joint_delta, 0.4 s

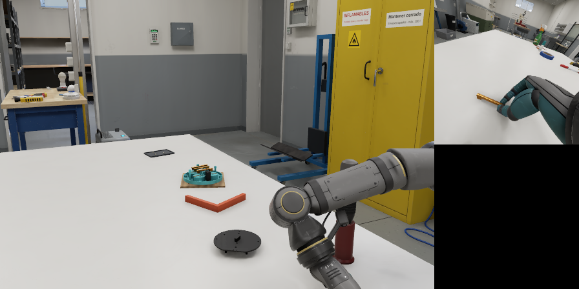R joints 3 46 -9 59 44 97 -81, 508 54 15, -43 9 -90, 22 97 -1, 0, tips 13 32 103, 14 46 105, 6 38 54. Torso joints 310. Base. Camera 939 478 448, -37 -90 -23, -92 39 -1

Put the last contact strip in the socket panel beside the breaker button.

R508488509410506573570500t501505498i501496498m500500500 B500500500
